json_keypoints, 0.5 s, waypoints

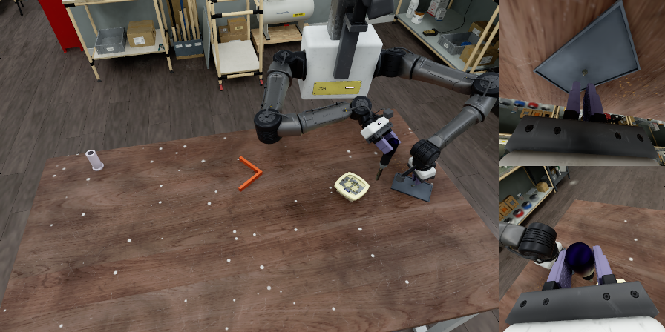R 501 101 1019, 69 58 -43, 64 -77 0, 37. L 485 283 808, -6 25 -97, -97 -24 0, 9. Base. Camera 1287 -385 1824, -66 -1 -75, 1 100 -2
{"right": {"points": [418.1, 31.6, 1070.0, 483.0, 123.0, 1018.6, 519.5, 79.5, 1018.7]}, "left": {"points": [492.8, 252.8, 923.9, 471.1, 279.6, 808.0, 499.8, 286.7, 808.1]}, "base": [0.0, 0.0, 0.000]}

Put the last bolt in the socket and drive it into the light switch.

{"right": {"points": [418.1, 31.5, 1070.6, 486.1, 119.3, 1019.3, 516.5, 83.1, 1019.4]}, "left": {"points": [491.5, 256.0, 908.7, 469.8, 282.9, 792.8, 498.6, 290.0, 792.8]}, "base": [-0.2, 0.0, 0.000]}
